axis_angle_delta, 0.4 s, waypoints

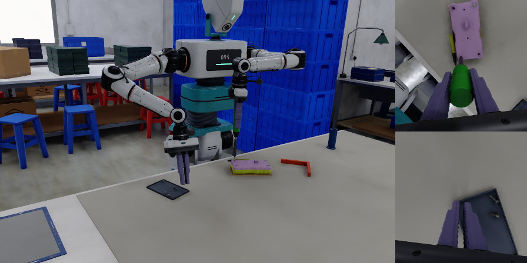R 397 -364 805, 29 -5 -96, -19 -98 0, 8. L 327 -56 975, 0 -1 -100, 87 -50 0, 32. Base. Camera 1428 -1003 1401, -79 53 -31, 55 83 3

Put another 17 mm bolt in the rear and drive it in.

right position: -0.7 -2.8 -0.4; rotation: 0.10 0.15 -0.98 41.3; gripper: 0.9
left position: 0.0 0.0 0.1; gripper: 0.0
base: 0.0 0.0 0.0
